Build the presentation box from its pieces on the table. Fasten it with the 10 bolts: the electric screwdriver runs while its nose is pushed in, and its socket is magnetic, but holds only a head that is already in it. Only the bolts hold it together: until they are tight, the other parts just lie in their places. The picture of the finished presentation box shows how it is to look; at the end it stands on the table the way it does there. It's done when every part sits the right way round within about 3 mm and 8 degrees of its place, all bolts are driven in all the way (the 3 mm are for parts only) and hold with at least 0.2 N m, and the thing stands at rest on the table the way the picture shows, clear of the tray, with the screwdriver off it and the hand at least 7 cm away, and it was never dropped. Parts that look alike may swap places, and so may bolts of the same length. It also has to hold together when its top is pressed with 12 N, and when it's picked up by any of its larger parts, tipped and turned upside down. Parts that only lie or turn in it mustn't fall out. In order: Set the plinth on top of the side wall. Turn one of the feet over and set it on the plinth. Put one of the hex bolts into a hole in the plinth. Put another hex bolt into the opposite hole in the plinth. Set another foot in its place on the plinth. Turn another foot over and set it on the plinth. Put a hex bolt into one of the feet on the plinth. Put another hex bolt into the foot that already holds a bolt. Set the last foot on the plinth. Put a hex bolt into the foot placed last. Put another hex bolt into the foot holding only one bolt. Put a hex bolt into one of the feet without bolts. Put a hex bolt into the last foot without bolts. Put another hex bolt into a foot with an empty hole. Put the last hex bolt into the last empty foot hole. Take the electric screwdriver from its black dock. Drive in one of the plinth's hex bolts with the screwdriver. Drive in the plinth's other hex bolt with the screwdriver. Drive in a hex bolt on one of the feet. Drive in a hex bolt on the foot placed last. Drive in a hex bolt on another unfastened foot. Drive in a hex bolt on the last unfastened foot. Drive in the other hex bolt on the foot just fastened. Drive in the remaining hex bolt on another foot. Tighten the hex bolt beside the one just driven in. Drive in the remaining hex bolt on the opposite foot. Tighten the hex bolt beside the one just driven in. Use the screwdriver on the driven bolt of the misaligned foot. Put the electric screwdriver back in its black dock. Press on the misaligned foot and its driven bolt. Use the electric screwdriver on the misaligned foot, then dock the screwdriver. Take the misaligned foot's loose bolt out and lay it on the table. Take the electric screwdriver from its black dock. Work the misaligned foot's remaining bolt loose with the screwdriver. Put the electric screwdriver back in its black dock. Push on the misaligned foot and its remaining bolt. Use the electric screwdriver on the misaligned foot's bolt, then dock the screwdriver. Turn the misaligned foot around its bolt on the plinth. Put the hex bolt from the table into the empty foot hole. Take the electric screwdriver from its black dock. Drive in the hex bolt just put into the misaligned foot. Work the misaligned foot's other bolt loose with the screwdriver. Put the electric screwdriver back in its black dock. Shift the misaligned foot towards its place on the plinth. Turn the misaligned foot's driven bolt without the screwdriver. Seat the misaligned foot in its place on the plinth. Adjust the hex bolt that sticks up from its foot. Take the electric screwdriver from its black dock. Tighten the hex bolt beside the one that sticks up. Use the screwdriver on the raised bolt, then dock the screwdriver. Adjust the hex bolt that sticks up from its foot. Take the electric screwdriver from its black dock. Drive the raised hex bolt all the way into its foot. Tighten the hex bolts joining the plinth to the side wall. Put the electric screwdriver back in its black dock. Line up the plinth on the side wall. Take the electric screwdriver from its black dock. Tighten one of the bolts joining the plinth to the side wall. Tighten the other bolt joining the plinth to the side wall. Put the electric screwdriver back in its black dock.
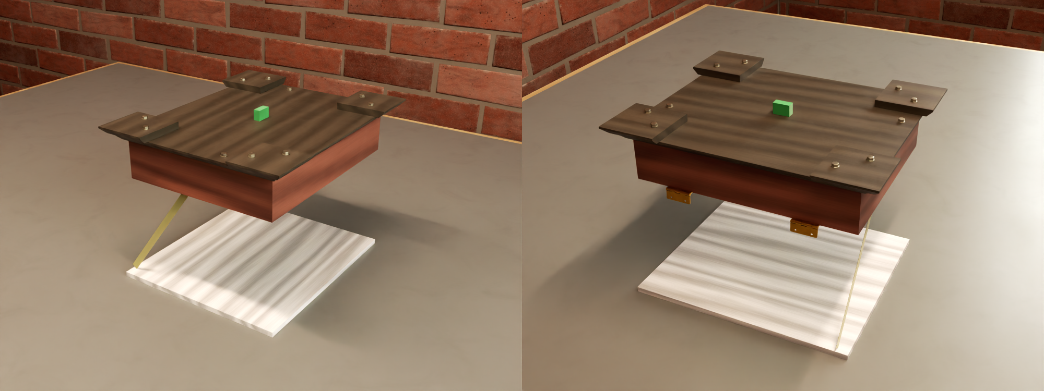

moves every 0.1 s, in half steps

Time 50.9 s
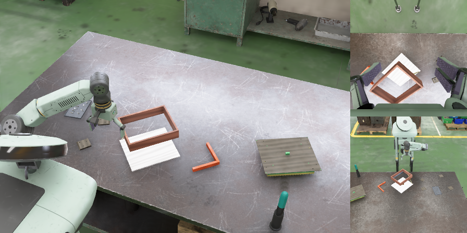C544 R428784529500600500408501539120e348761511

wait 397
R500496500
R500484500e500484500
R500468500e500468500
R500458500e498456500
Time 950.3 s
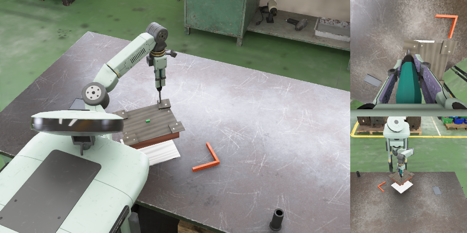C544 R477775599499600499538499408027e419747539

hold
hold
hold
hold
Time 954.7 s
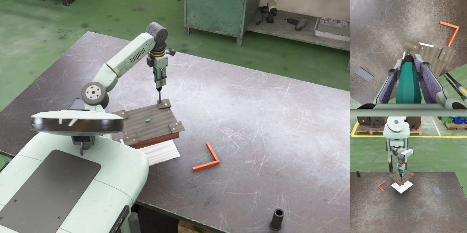C544 R476775599499600499557500418027e419746538

R500502500500478500500
R500502500500478500500
R500502502500476500500
R500502502500476498500
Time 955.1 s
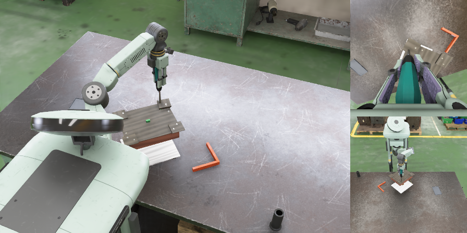C544 R477775600499600499570500428027e419745538

R502502502500478498500
R502502500500478500500
R502500500500478500500
R500500500500480498500
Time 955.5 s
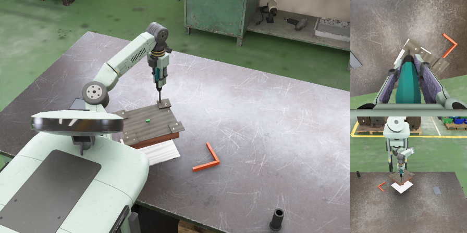C544 R477775599499600499580500440027e420745538

R500500500500488498500
hold
hold
hold
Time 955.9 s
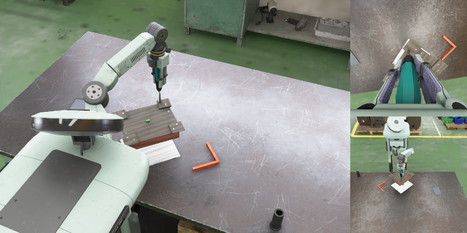C544 R477775600499600498582500443027e420745538

hold
hold
R502500500500496498500
R502500500500486498500
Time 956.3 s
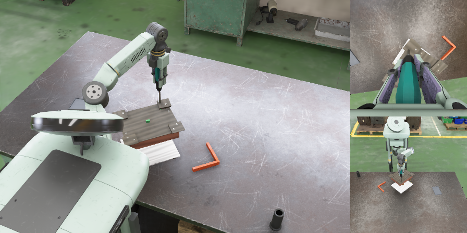C544 R477775600499600498583500445027e420745538

R502500500500480498500
R502500500500478498500
R502500500502476498500
R500498498502476498500
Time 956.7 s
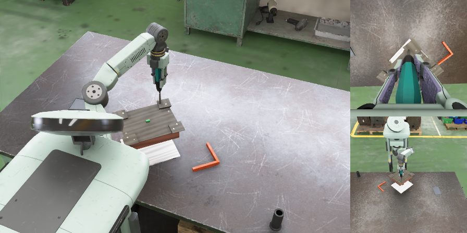C544 R477776599499600498591500459027e420744537

R500498500500478498500
R500498502500478498500
R500498502500476498500
R500498500502476498500
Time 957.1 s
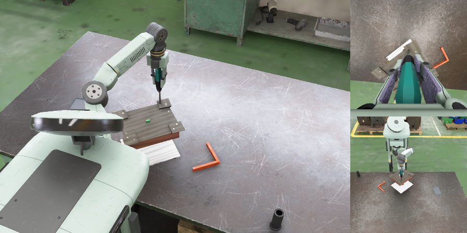C544 R477776600500600498597500475027e420743537

R502498500502478498500
R502498502502476500500
R502498502500476500500
R502498500502476498500
